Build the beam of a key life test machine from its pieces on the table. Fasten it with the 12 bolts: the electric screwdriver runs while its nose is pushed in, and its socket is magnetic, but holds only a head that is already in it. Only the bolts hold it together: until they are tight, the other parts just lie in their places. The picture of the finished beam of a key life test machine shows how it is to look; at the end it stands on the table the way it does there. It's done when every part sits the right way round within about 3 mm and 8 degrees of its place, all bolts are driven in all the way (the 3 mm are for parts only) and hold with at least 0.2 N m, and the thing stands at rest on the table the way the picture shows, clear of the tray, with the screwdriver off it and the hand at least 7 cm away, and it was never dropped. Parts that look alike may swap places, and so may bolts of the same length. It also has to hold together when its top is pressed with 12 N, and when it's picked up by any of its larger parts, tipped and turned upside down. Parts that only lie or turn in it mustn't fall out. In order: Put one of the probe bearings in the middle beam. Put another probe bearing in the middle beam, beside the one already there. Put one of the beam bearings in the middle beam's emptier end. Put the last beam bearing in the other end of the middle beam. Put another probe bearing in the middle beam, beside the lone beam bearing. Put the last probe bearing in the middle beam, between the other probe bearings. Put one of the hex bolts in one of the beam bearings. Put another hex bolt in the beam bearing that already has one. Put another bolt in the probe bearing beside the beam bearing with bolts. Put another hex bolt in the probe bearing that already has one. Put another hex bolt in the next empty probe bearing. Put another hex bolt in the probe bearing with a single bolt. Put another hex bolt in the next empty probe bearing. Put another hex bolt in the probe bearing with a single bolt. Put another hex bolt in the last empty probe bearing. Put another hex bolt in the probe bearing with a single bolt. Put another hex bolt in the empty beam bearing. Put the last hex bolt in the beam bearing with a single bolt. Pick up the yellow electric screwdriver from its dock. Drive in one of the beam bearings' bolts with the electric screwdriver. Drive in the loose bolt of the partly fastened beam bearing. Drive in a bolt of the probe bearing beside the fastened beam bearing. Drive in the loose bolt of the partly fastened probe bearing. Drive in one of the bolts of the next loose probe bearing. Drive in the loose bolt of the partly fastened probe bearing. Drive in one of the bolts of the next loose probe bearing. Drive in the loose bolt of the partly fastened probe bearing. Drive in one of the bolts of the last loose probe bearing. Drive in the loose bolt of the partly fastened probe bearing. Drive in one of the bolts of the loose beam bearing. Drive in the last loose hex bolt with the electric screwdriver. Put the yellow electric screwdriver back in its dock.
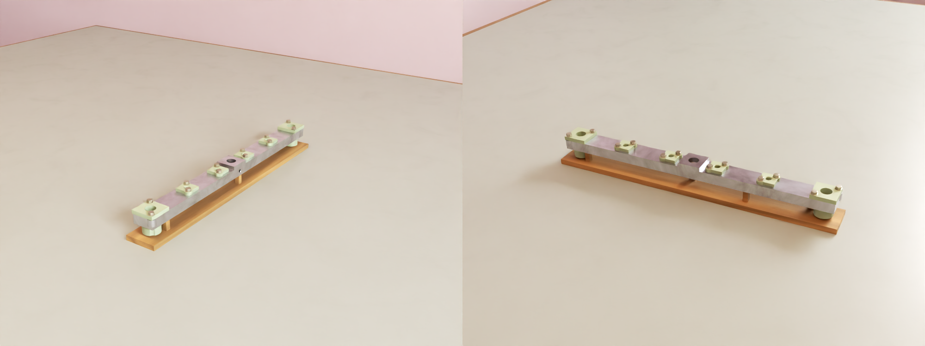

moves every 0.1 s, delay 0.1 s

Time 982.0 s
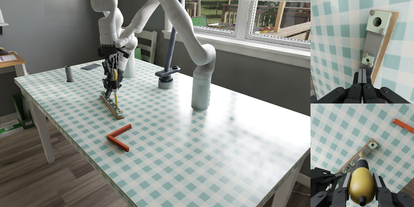C526 R450593514501600508472508404036e431503583 L433634548462586467565551557000e505498583

hold
hold
hold
hold
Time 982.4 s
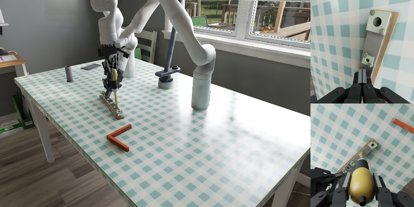C526 R450593514501600508472508404036e431503583 L433634548462586467565551557000e505498583

hold
hold
hold
hold
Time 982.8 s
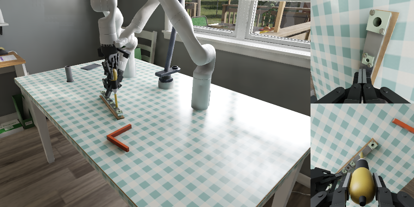C526 R450593514501600508472508404036e431503583 L433634548462586467565551557000e505498583

hold
hold
hold
hold
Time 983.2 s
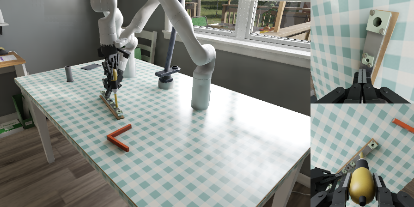C526 R450593514501600508473508404036e431503583 L433634548462586467565551557000e505498583

hold
hold
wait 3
R499505501
R500505502498500500500
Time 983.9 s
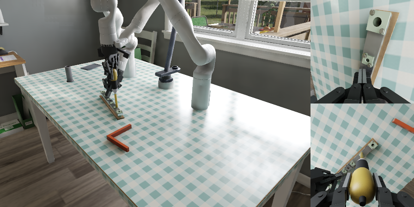C526 R450593514501600508472508404036e431503583 L433634548462586467565551557000e505498583

R500505504497500500500
R500504505497501500500
R499504506497501500500
R500505506497500500500
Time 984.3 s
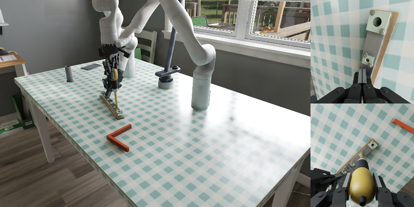C526 R450593515501600504471504404036e430499588 L433634548462586467565551557000e505498583

R500505506498500501500
R501505505498500501500e496496506
R500505504
R499505503
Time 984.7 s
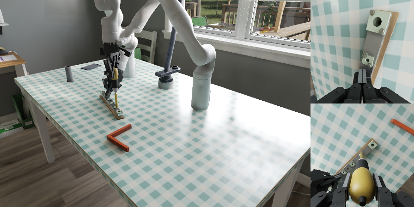C526 R451593517499600499472499404036e429495592 L433634548462586467565551557000e505498583

R499506502500500500500
R499507502500500500500
hold
hold
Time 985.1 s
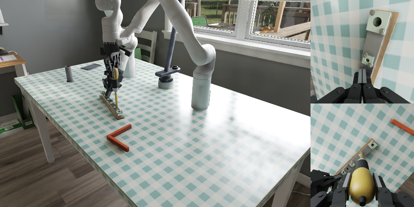C526 R451593518500600499472499404036e428495592 L433634548462586467565551557000e505498583

hold
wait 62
R499505501
R499503500
R500500500
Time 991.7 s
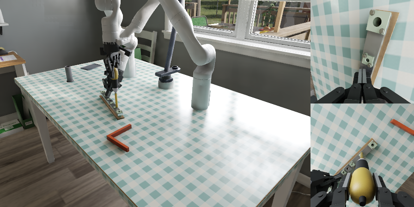C526 R450593518500600499472499404036e428495592 L433634548462586467565551557000e505498583

R500496500
R501493500
R501490499
R501488493
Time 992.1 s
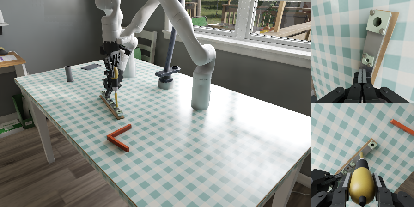C526 R451591518500600499472499404036e429495592 L433634548462586467565551557000e505498583

R501492486
R502498481
R502500477
R502500480500500499500
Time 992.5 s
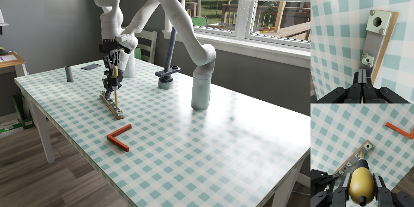C526 R452589510500600499472499404036e431500586 L433634548462586467565551557000e505498583

R501503487
R500504493
R501505497
R500504499
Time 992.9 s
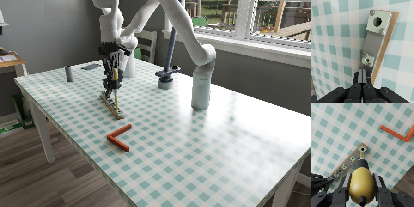C526 R452590506501600499472500404036e432503583 L433634548462586467565551557000e505498583

R500505501
R500504501
R500505501
R500506501
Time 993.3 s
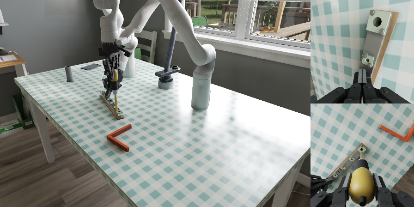C526 R452591506501600499471499404036e432503583 L433634548462586467565551557000e505498583

R500507501
hold
R500506501
hold
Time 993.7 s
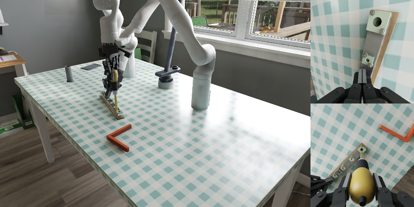C526 R452592506501600499471499404036e431503583 L433634548462586467565551557000e505498583

R499506501
hold
R499507501
hold
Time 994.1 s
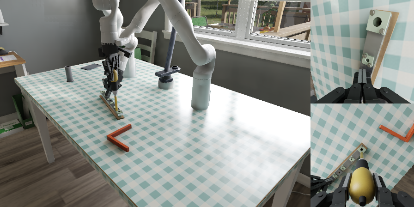C526 R452592506501600499471499404036e431503583 L433634548462586467565551557000e505498583

hold
hold
hold
hold
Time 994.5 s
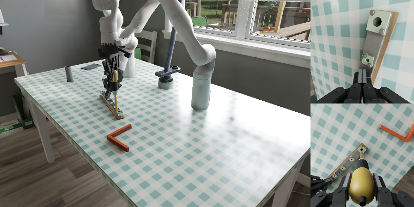C526 R452592506501600499471499404036e431503583 L433634548462586467565551557000e505498583

hold
hold
R500506501
R500507501
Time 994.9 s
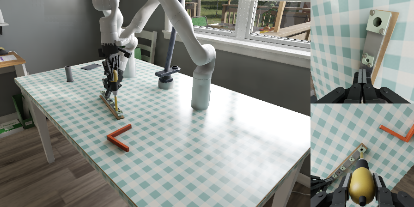C526 R452592506501600499471499404036e431503583 L433634548462586467565551557000e505498583

hold
R499507501
hold
hold
